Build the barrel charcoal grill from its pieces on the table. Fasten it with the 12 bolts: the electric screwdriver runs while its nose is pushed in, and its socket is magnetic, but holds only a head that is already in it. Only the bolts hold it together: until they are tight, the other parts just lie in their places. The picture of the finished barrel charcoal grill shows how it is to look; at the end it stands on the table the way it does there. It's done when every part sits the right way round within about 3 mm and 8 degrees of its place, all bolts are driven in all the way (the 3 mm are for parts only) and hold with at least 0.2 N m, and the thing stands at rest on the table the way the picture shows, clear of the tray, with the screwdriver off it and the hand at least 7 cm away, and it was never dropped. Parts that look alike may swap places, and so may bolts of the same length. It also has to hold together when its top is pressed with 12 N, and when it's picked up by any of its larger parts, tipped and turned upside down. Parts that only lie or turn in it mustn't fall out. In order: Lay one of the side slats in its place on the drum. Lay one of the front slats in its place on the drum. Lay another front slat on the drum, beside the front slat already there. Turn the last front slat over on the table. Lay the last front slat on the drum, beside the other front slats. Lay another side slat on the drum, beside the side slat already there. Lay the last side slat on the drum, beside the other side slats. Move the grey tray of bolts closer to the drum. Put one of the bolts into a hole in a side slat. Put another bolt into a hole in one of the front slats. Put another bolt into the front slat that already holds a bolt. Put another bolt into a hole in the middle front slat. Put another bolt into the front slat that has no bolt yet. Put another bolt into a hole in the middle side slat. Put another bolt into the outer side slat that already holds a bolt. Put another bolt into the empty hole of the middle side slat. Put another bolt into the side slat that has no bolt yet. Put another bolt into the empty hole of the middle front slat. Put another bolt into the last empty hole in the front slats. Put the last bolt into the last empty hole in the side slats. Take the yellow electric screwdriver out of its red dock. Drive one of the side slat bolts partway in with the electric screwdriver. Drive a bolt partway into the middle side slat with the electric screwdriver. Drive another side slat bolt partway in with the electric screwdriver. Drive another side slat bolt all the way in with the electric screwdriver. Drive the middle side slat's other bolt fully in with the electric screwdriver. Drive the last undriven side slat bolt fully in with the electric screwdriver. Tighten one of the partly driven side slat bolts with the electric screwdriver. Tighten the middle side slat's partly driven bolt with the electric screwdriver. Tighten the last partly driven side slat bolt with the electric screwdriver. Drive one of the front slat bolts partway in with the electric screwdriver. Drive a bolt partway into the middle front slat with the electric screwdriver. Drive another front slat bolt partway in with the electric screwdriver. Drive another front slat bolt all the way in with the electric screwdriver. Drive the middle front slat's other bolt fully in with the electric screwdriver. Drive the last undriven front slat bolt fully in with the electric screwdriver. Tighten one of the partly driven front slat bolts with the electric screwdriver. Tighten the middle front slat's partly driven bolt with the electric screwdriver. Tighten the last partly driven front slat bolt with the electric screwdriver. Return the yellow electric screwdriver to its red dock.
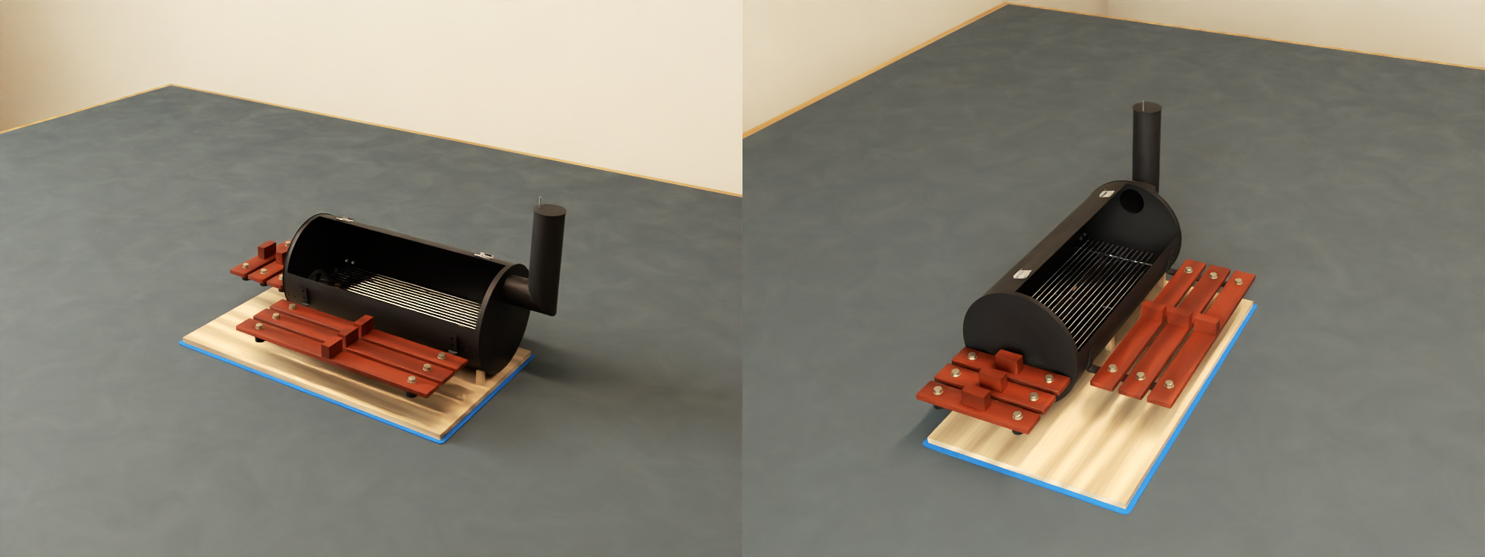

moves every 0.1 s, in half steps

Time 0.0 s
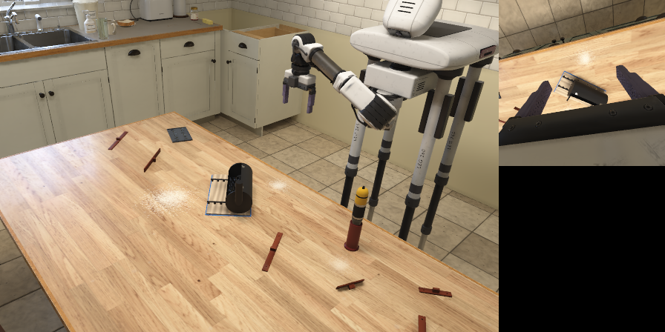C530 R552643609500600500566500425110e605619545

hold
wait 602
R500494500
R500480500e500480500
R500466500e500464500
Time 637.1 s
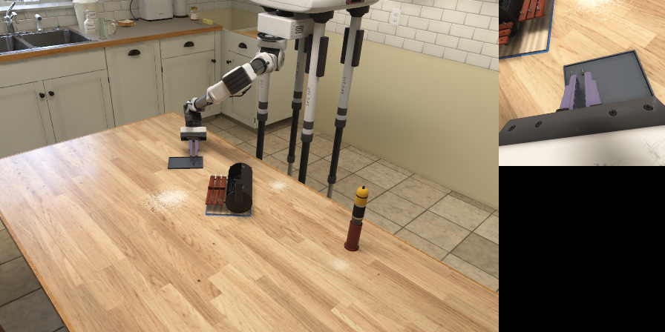C530 R452715638508562422401500489011e496626629

R502516473500490500500
R502518471500490500500
R503516479
R503514490
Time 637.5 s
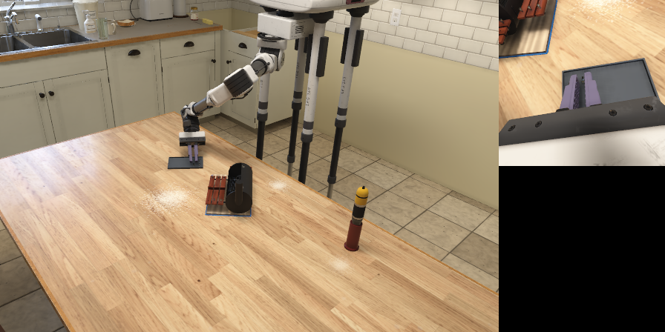C530 R452718633513562422401500483011e497628628

R502510498
R500506498
hold
hold
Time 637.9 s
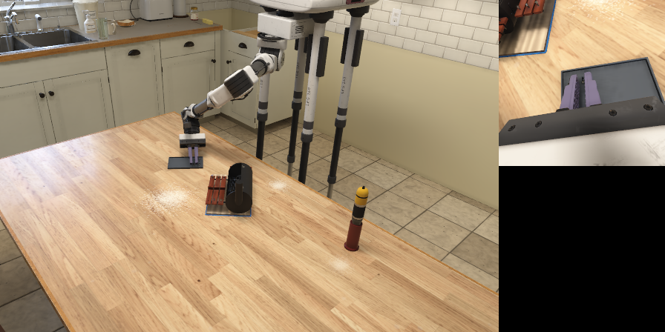C530 R452719632513562422401500484011e498629628

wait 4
R500502500
hold
R500502500500500500497
hold
hold
hold
R498502500500500500497
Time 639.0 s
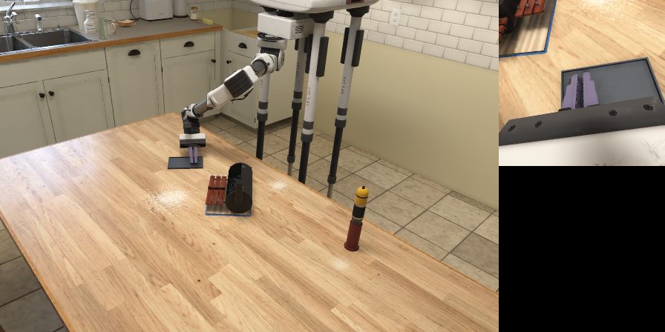C530 R452719632513561422401500484007e497629628

hold
hold
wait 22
R500492500
R500480500
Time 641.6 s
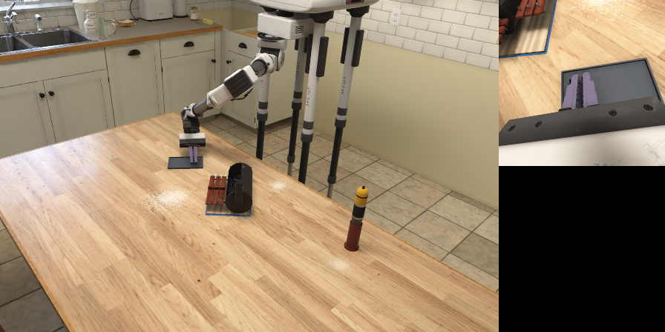C530 R452718632513561422401500484006e497629628

R506458497504510501500
R511442494510522501500
R517448490514530500500
R518466487516534500500
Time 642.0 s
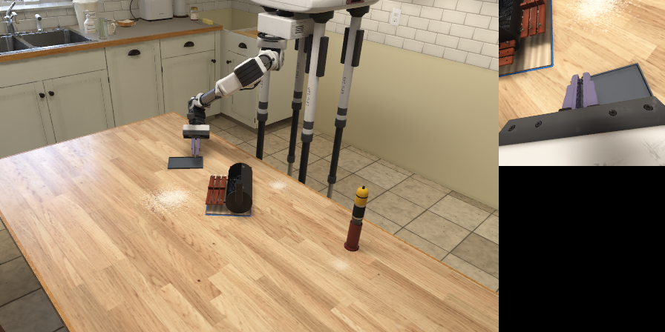C530 R455708631500567426400500500006e507617625

R520480487516536500500e579432491
R522484487516536498500
R524488486518534495500e596460494
R522490485518534495500e609478497
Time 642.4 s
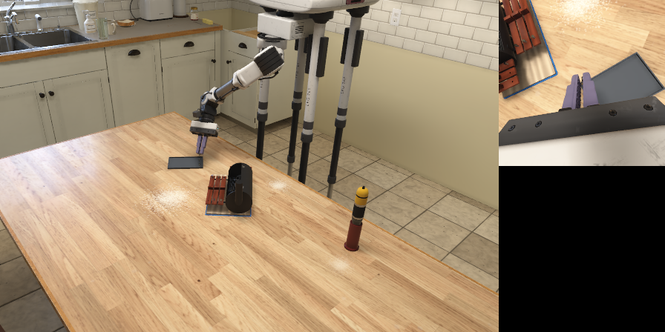C530 R460705628484576437403501526006e525605624

R522494485516536496500e611488500
R522494487515536494500e612496506
R522492487515536494500e611504511
R524494484515536494500e601506516
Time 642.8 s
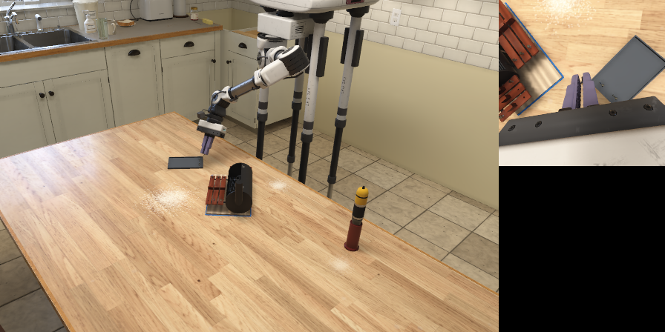C530 R464703625472583452414500551006e548604625

R524494482513536492500e580490521
R524498484513536490500e564488523
R522498485512536488500e556492522
R524498484512536488500e549498519
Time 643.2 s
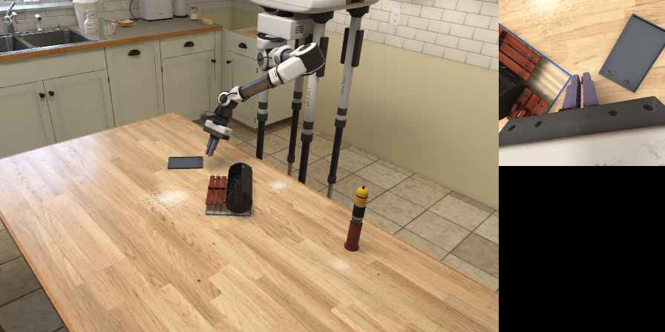C530 R469703622469589468430501571006e563602630

R524500484510536488500e537496517
R522498485510536488500e526492512
R522498487510536486500e520496509
R524498486508536485500
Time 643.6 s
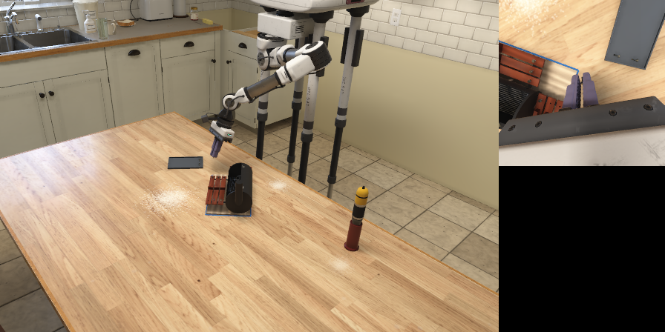C530 R475703619471594483451500587006e569601633

R524502486506536485500e510508503
R522500485506536485500e514522500
R524500484506536485500
R524500484504536483500
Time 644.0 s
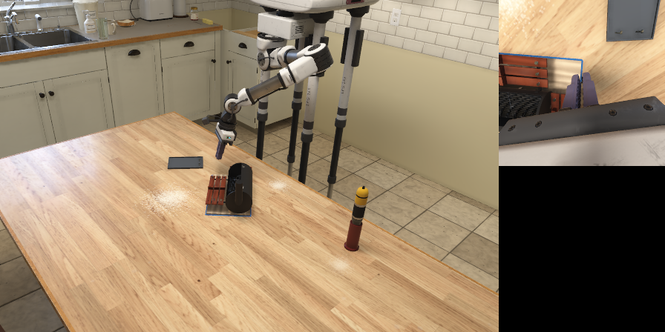C530 R480702615478597494475500597006e571603633

R524500486503536481500
R524500486501536482500
R524500486500536484500
R522500487500536484500
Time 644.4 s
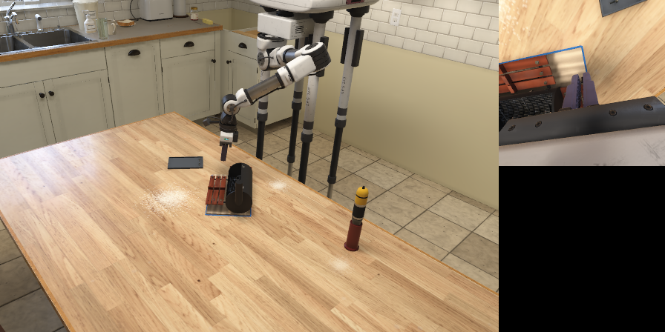C530 R485702613490599499502501600006e569602632

R522500487500536484500
R522502485498536484500
R522502485495536482500
R520502487495534482500
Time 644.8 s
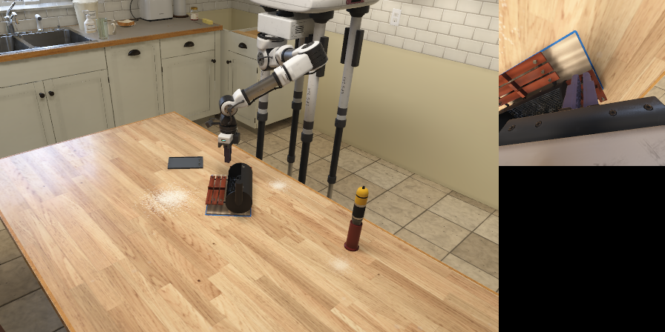C530 R490703610502600499528501596006e565601631

R518504487496534484500
R518504487494534487500
R515504492494528489500
R511506494495518491500
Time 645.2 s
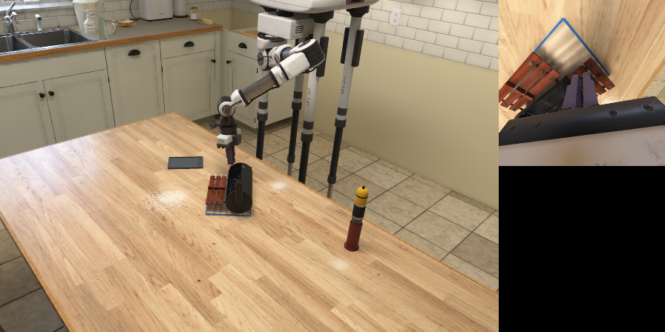C530 R493704608511599494549500587006e562599631

R506506497497510494500
hold
hold
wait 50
R500504500
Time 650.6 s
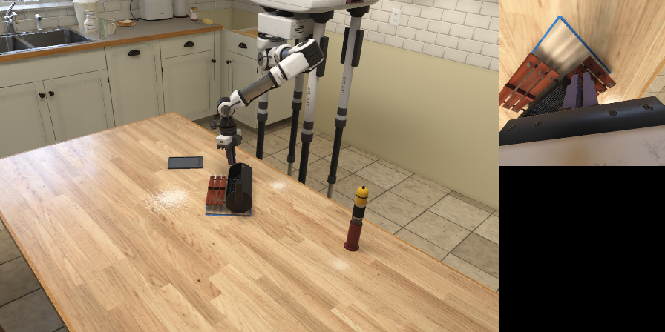C530 R494704607512599493551500586006e561599630

R500510500
R500514500
R500516500
R500514500
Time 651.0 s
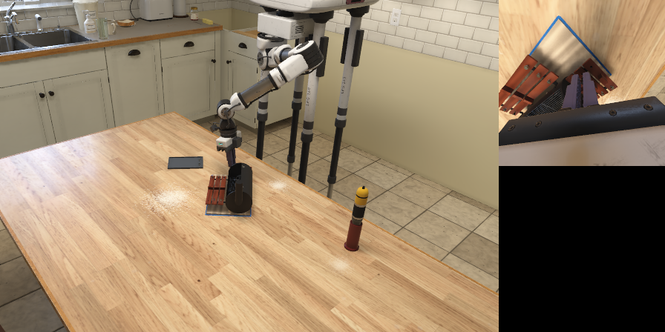C530 R494707607512599493551500586006e561601630

R500510500
R500506500
R500504500
hold
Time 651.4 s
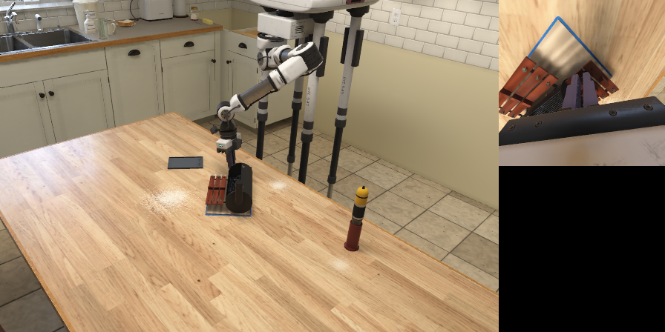C530 R494708607512599493551500586006e560602629

R500502500
R502502500
hold
R502500500497500496500
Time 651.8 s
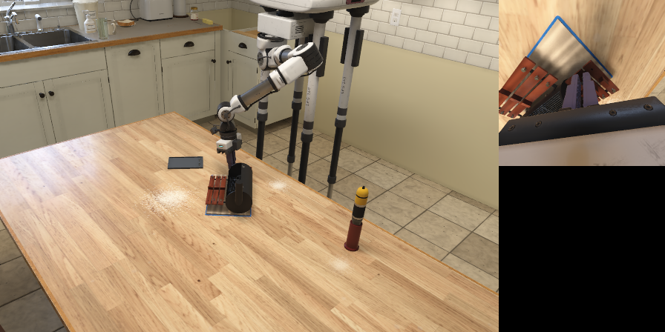C530 R494709607512599493551500586006e561602629

R500502500492500487500e479504493
R498502500487500480500e468518486
R496502503484500476500
R496502501487500482500
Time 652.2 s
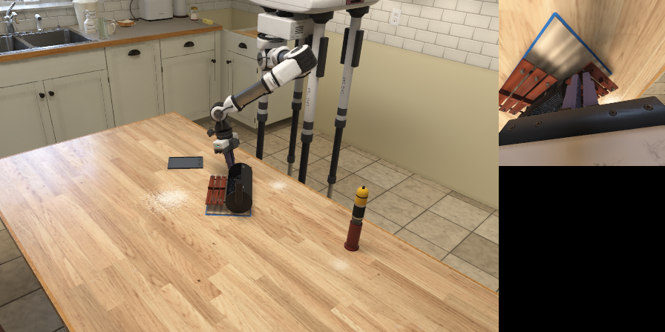C530 R493709607525596485551500586006e554604627

R498500500
Re498506498
hold
hold
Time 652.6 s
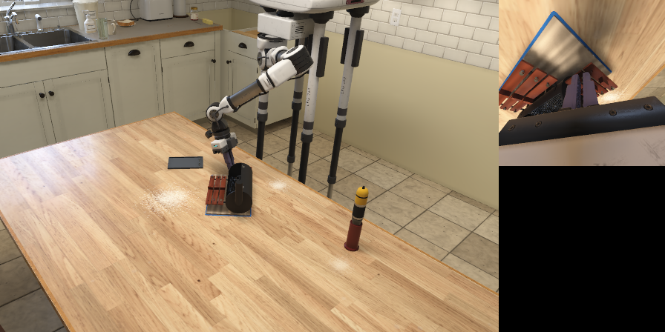C530 R493709607528594482551501586006e552604626

hold
R500500500500500500505
hold
hold
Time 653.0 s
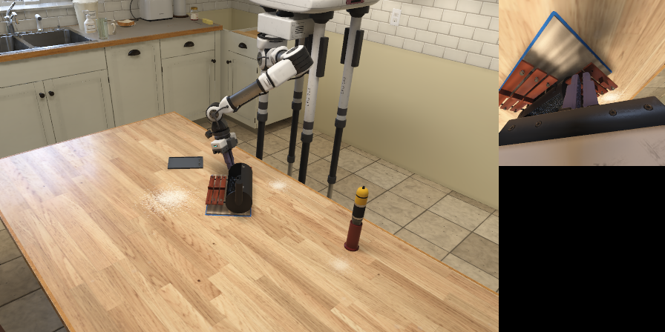C530 R493709607528594482551501586006e551604626

hold
hold
hold
hold
hold
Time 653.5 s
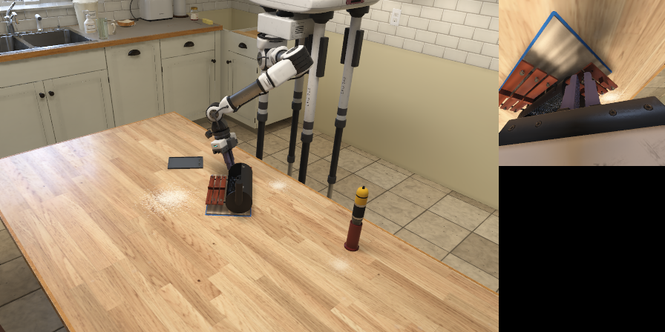C530 R493709607528594482551501586011e551604626

hold
hold
hold
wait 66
R500492500
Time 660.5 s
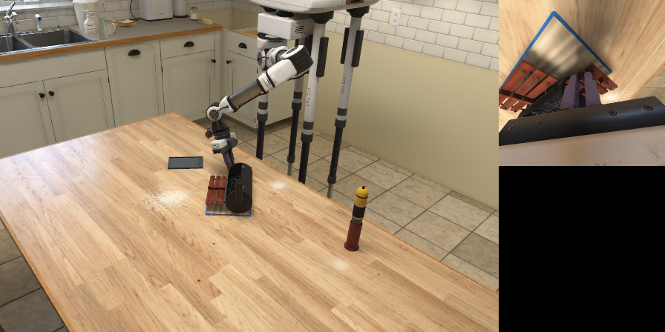C530 R493709607528594482551501586011e551604626

R498482500
R493478505505508505500
R486484514510520515500
R478490519515526520500
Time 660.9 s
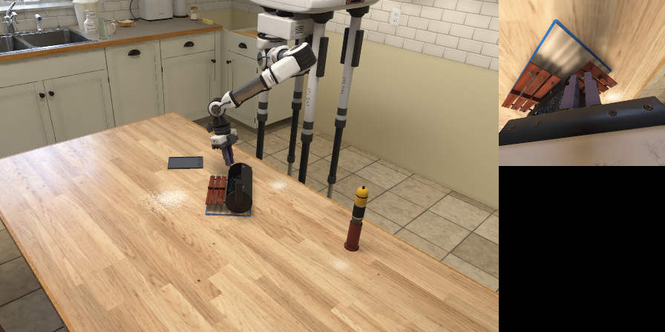C530 R492705609522596484557501582011e555602628

R475494520517526520500
R473498520517526518500
R475500522517528518500
R473500522519528520500
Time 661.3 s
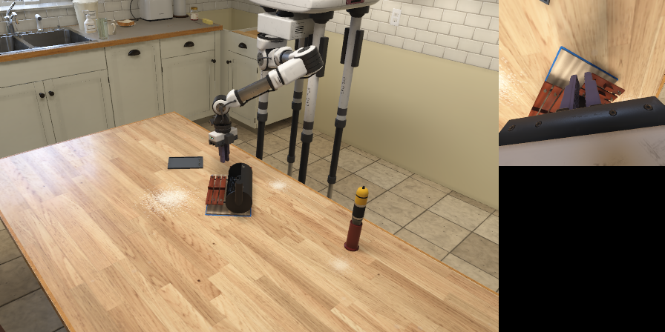C530 R485705614505600494574500568011e561604629

R473500522521526517500
R473500520520526515500
R471500522522528515500
R471500524522528513500
